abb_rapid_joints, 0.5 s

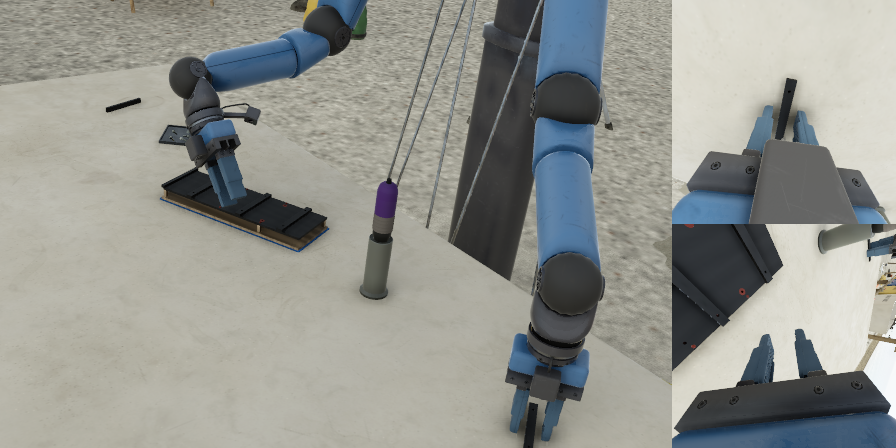R joints -4 20 68 44 -85 2, 555 -25 91, 0 69 -72, 0 72 69, 30. L joints 45 35 40 0 -75 -9, 461 592 12, 0 0 -100, 58 -81 0, 31. Torso joints 725. Base. Camera 1216 1036 735, -57 -67 -48, -79 60 9
T_ROB_R: MoveAbsJ [-4.3,20.3,67.6,44.0,-85.4,1.6], vmax, fine, tool0;
T_ROB_R: g_MoveTo 30.4;
T_ROB_L: MoveAbsJ [44.6,35.3,39.5,0.1,-74.8,-8.8], vmax, fine, tool0;
T_ROB_L: g_MoveTo 30.5;
Set_torso [725.0];
Set_base [0.0,0.0,0.0];

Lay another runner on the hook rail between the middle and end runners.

T_ROB_R: MoveAbsJ [-4.3,20.4,67.5,43.9,-85.4,1.7], vmax, fine, tool0;
T_ROB_L: MoveAbsJ [44.7,35.5,38.8,0.1,-74.4,-8.9], vmax, fine, tool0;
T_ROB_L: g_MoveTo 0.4;
Set_base [0.0,-0.2,0.0];
